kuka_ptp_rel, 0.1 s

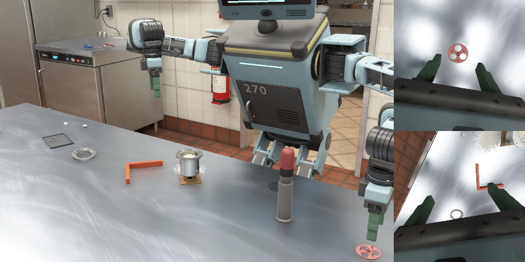R joints 136 66 -86 124 -73 102 -80, 397 -301 263, 0 0 -100, 64 77 0, 108. L joints 116 64 -98 73 92 -79 103, 544 525 75, 1 0 -100, 100 8 1, 70. Torso joints 381. Base. Camera 1447 718 630, -74 -58 -34, -61 79 -3

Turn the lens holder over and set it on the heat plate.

L: PTP_REL {A1 -1.79, A2 -0.56, A3 -0.01, A4 -0.09, A5 -0.55, A6 1.61, A7 9.12}
